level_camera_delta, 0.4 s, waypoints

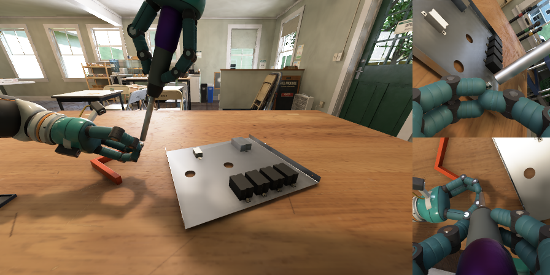R -83 -3 283, -35 94 -4, 93 35 -9, 19, tips 0 -18 145, 12 17 146, -12 19 147. L -135 150 272, 94 34 9, 32 -74 -59, 0, tips 0 6 128, 12 -4 130, -12 -4 129. Base. Head 0 24. Camera 238, 0 41 91, 100 0 0

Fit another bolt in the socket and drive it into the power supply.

R498507500500499500485t500531483i500476489m500473488 L500499500t500499499i500501500m500501499 B500500500 E500500
